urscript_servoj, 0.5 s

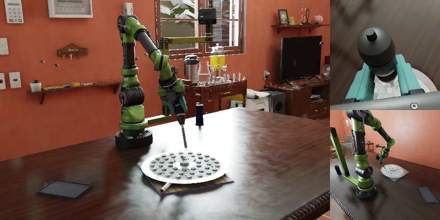R joints 0 -4 -8 128 5 82 3, 253 61 944, -10 46 -88, 75 62 25, 36. Camera 1256 -786 1228, -77 60 -21, 62 79 -3
servoj([-0.0014, -0.0706, -0.1422, 2.2369, 0.0811, 1.4251, 0.0454])
rq_move(156)

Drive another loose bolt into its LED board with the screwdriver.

servoj([0.0708, 0.0779, -0.2148, 2.1224, 0.1973, 1.5909, 0.0984])
rq_move(183)
